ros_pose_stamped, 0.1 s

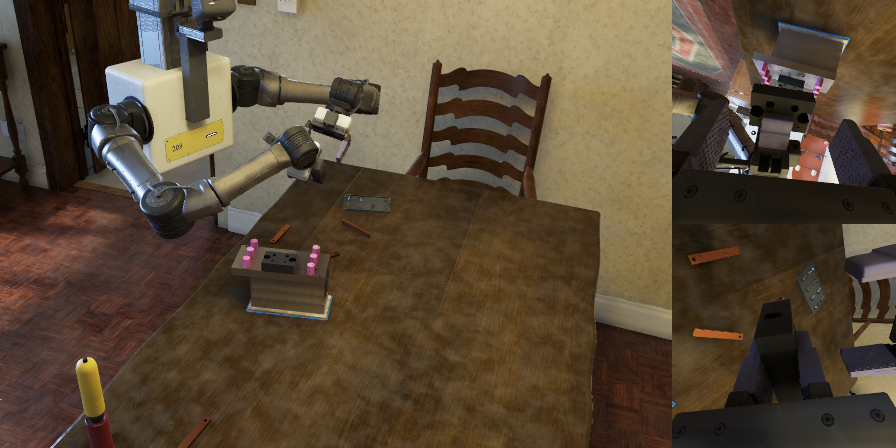R 478 40 273, -37 61 -70, -13 71 69, 24. L 455 117 298, 13 -71 -69, 92 35 -18, 94. Base. Camera 1512 -1136 1046, -54 67 -51, 77 64 4
right_pose: {position: {x: 0.4779, y: 0.0405, z: 0.2729}, orientation: {x: 0.132, y: -0.913, z: -0.356, w: 0.148}}
right_gripper: {position: 0.0240}
left_pose: {position: {x: 0.4554, y: 0.1170, z: 0.2978}, orientation: {x: 0.494, y: 0.775, z: -0.288, w: 0.270}}
left_gripper: {position: 0.0940}
base: {forward: 0.0000, left: 0.0000, turn_left: 0.000}

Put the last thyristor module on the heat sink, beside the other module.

right_pose: {position: {x: 0.4781, y: 0.0402, z: 0.2734}, orientation: {x: 0.132, y: -0.913, z: -0.357, w: 0.148}}
right_gripper: {position: 0.0103}
left_pose: {position: {x: 0.4576, y: 0.1109, z: 0.2978}, orientation: {x: 0.494, y: 0.775, z: -0.288, w: 0.270}}
